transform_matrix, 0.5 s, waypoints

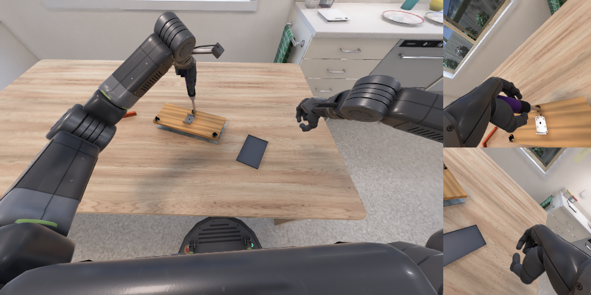R 433 -299 163, 0 0 -100, 100 0 0, 1, tips 17 35 106, 18 59 107, 6 43 74, -10 40 66, -21 39 60. L 611 79 204, -2 10 -99, -100 2 2, 32, tips 19 -21 123, 24 -68 125, 5 -70 125, -11 -44 56, -22 -42 50. Base. Head -3 53. Camera 107 -6 558, 53 -3 -85, -6 -100 0
right matrix: 0.002 1.000 -0.005 0.433 1.000 -0.002 0.001 -0.299 0.001 -0.005 -1.000 0.163; gripper: 0.001; thumb: 0.017 0.035 0.106; index: 0.018 0.059 0.107; middle: 0.006 0.043 0.074; ring: -0.010 0.040 0.066; little: -0.021 0.039 0.060
left matrix: -0.021 -1.000 -0.018 0.611 -0.995 0.019 0.101 0.079 -0.101 0.020 -0.995 0.204; gripper: 0.032; thumb: 0.019 -0.021 0.123; index: 0.024 -0.068 0.125; middle: 0.005 -0.070 0.125; ring: -0.011 -0.044 0.056; little: -0.022 -0.042 0.050
base: 0.000 0.000 0.000
head: -0.059 0.922

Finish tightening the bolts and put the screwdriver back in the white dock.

right matrix: 0.003 1.000 -0.005 0.432 1.000 -0.003 0.001 -0.300 0.001 -0.005 -1.000 0.163; thumb: 0.018 0.035 0.106; middle: 0.006 0.043 0.073; ring: -0.010 0.040 0.065; little: -0.021 0.039 0.059
left matrix: -0.019 -1.000 -0.018 0.611 -0.995 0.017 0.101 0.079 -0.100 0.020 -0.995 0.200; gripper: 0.030; thumb: 0.020 -0.024 0.124; ring: -0.011 -0.043 0.056
